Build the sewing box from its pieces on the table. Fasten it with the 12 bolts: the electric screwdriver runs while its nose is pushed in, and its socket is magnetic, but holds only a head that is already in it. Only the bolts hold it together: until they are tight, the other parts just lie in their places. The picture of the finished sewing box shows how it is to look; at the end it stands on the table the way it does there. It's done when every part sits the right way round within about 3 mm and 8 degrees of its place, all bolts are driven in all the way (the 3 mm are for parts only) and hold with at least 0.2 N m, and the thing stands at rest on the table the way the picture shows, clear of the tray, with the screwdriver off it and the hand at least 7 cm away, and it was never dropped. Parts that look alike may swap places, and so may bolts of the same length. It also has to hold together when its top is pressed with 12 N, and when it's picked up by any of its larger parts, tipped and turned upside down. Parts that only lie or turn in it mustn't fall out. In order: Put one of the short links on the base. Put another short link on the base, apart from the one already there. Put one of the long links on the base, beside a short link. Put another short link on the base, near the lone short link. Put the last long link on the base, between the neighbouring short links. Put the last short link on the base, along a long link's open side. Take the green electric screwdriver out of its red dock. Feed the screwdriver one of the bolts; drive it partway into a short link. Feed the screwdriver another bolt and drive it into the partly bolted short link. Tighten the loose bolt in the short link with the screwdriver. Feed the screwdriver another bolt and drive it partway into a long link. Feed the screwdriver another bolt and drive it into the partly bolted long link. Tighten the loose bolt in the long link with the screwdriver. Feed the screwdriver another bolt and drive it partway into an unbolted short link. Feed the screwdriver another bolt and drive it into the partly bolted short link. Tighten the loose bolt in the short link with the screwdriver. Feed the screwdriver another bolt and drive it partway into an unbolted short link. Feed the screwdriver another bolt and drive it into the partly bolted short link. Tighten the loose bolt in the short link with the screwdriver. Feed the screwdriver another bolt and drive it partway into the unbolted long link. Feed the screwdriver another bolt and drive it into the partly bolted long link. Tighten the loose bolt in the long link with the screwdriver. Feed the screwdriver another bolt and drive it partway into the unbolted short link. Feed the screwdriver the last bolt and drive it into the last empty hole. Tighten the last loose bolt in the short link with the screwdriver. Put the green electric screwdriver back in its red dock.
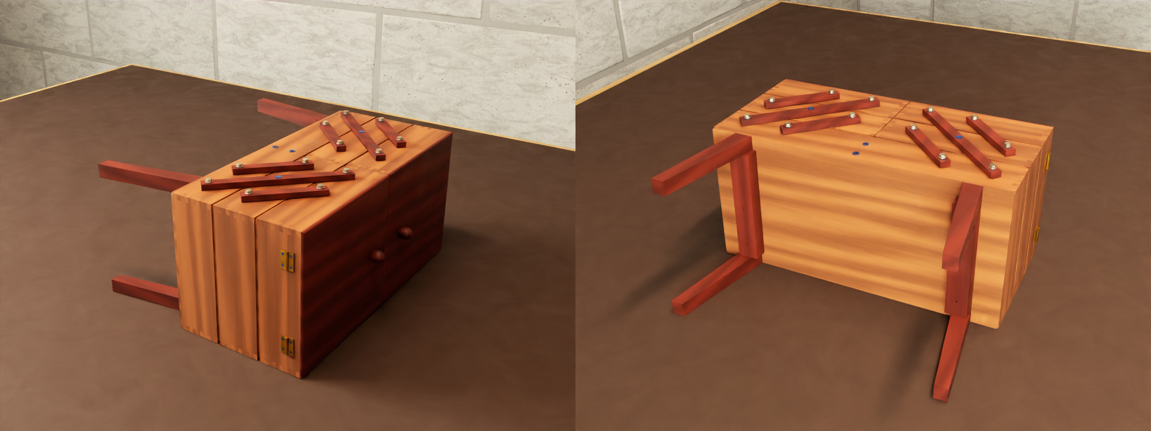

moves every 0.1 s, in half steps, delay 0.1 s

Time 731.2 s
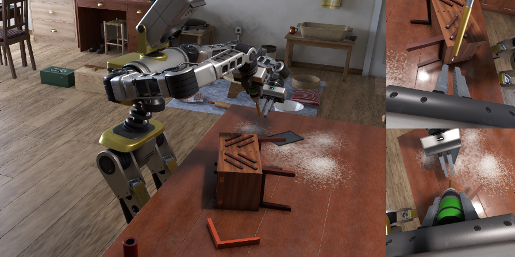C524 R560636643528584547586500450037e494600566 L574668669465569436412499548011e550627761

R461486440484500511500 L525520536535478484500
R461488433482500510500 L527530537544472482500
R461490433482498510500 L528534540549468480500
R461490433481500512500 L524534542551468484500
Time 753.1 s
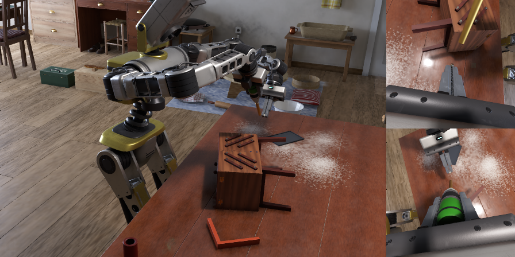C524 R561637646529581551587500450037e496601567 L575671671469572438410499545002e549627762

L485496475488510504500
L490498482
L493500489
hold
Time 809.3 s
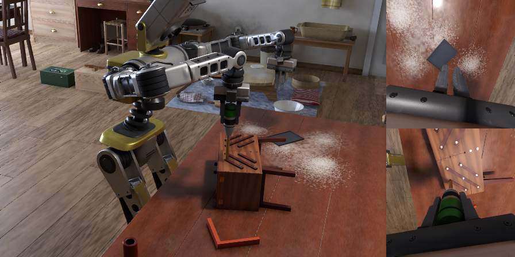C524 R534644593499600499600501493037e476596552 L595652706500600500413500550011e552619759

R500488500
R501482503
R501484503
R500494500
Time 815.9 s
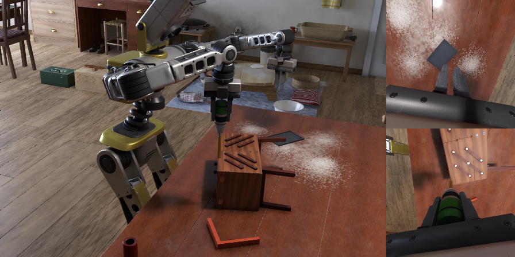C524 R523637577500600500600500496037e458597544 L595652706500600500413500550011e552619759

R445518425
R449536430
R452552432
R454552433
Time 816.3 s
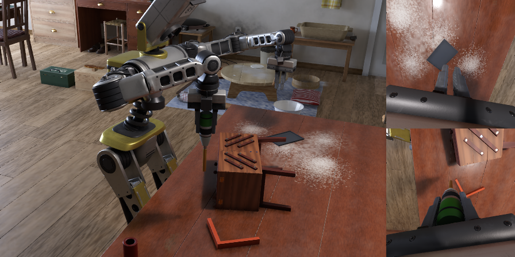C524 R511643561500600500600500496037e442605540 L595652706500600500413500550011e552619759

R453542430
R451524426
R446508423
R440500420
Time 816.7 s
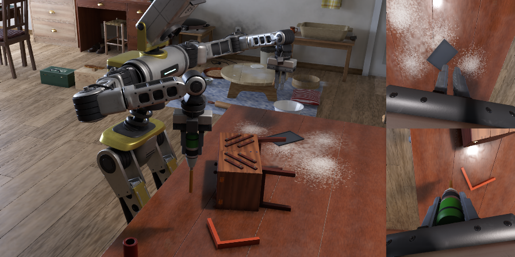C524 R501651545500600500600500496037e429611540 L595653706499600500413500550011e552619759

R435500417500500500500
R433500418
R434498419
R439496419
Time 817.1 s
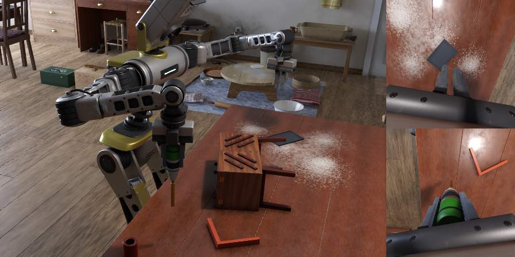C524 R487651528500600500600500496037e418615542 L595652706500600500413500550011e552619759

R441496419
R440496418
R440498418
R443496424500500500500
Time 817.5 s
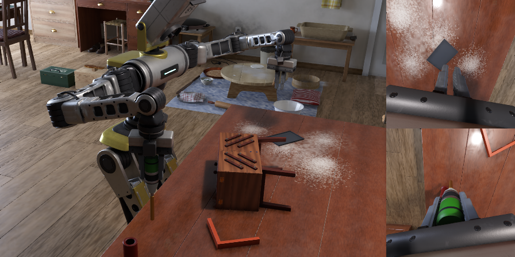C524 R474651510500600500600500496037e414617544 L595652706500600500413500550011e552619759

R447496433
R462498450501500498500
R480502467503500499500
R495514485502500501500
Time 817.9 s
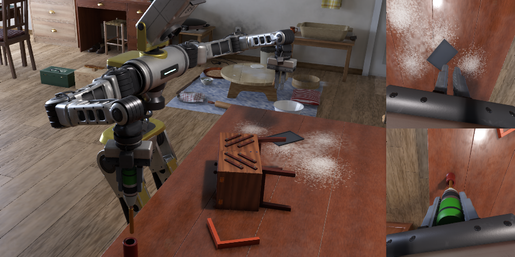C524 R464651497500600502600500496037e414616544 L595652706500600500413500550011e552619759

R500530496
R501544498
R501552498
R500556500
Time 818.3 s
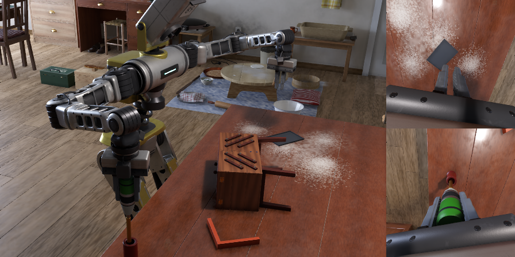C524 R463659495500600502600500496037e413618544 L595652706500600500413500550011e552619759

R499558502
R499558502
R500554500
R501540498
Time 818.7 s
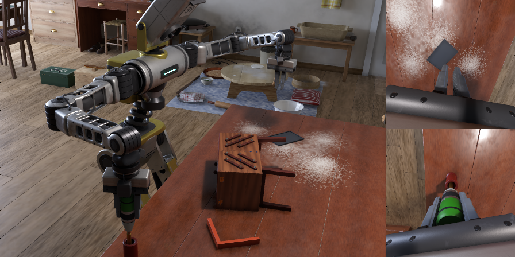C524 R463672495500600502600500496037e412619544 L595652706500600500413500550011e552619759

R501524498
R500510500
hold
hold
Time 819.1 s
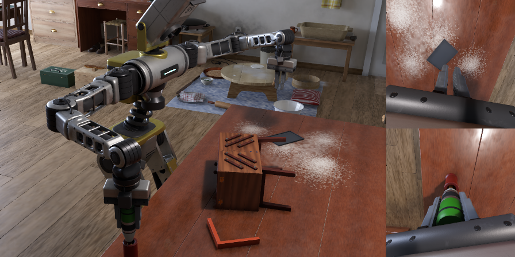C524 R463677495500600502600500496037e412620544 L595652706500600500413500550011e552619759

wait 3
R502498501
R502500501
R500504500
R499506502
R499508502
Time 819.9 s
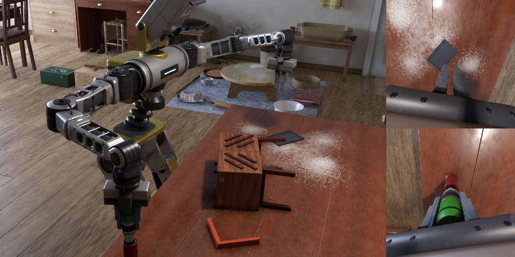C524 R463678495500600502600500496037e412620544 L595652706500600500413500550011e552619759

R500508500
R501508498
R501508498
R500508500
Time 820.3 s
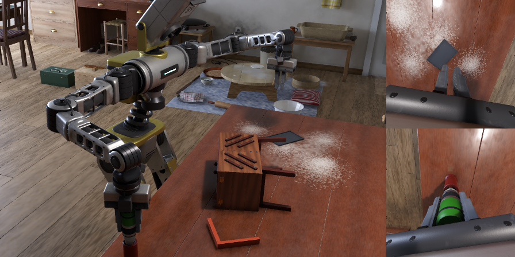C524 R464680495500600503600500496037e412620544 L595653706500600500413500550011e552619759

R498506499
hold
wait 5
R498504499499500502529
hold
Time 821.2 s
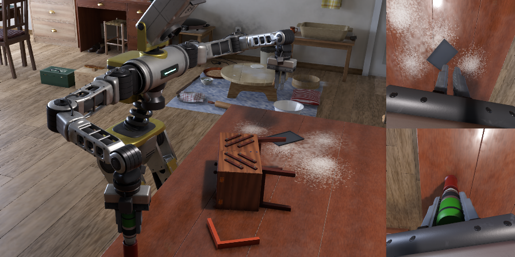C524 R464681495500600503600500496037e412620544 L595653706500600500413500550011e552619759

R498502499
hold
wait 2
R500498500
R500494500
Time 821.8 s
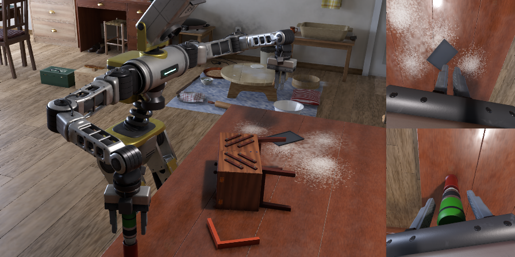C524 R463681495499600502600501496066e412620544 L595652706500600500413500550011e552619759

R501484498
R503466499
R502448501
R500434500
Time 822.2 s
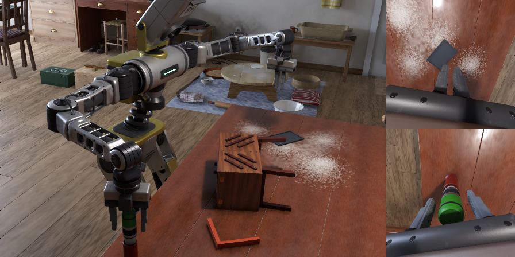C524 R464676495499600502600501496066e412620544 L595652706500600500413500550011e552619759

R498428499
R501428498
R503438499
R503456499
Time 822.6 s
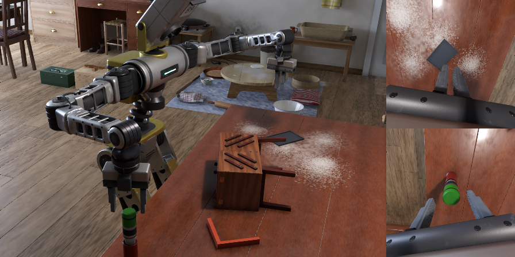C524 R464661495500600502600500496066e414618544 L595652706500600500413500550011e552619759

R500476500
R500490500
hold
hold
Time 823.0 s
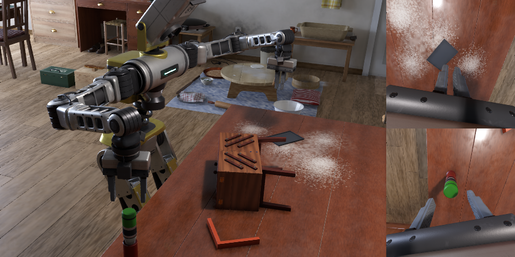C524 R464656495499600502600501496066e415617543 L595652706500600500413500550011e552619759

hold
hold
hold
hold
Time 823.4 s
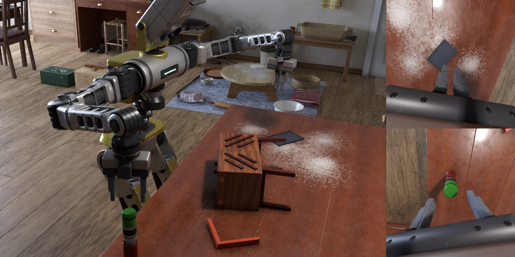C524 R464656495499600502600501496066e415617543 L595652706500600500413500550011e552619759

hold
hold
hold
hold
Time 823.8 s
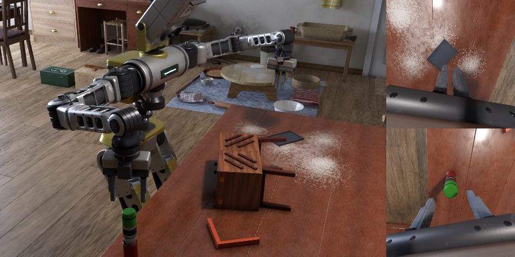C524 R464656495499600502600501496066e415617543 L595652706500600500413500550011e552619759

done
